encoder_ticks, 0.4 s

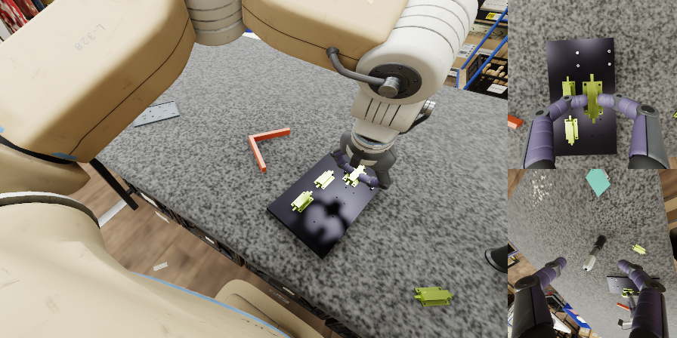R joints 169 44 -130 103 -85 36 -13, 393 -371 311, 34 1 -94, -82 50 -29, 80, tips 0 -49 146, 0 48 146. L joints 119 -6 -106 86 -70 6 -101, 452 6 91, 32 -8 -95, -24 -97 0, 9, tips 0 14 130, 0 -12 130. Torso joints 355. Base. Head 33 51. Camera 102 39 458, 53 34 -78, 54 -84 0
3974,2546,573,3221,1082,2462,1905,80,0,-49,146,0,48,146,3397,1984,844,3028,1257,2121,902,9,0,14,130,0,-12,130,355,0,0,2048,2419,2629

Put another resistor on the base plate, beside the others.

3974,2546,573,3221,1082,2462,1905,80,0,-49,146,0,49,146,3343,1964,811,3016,1287,2071,908,0,0,10,128,0,-6,128,355,0,0,2048,2418,2629
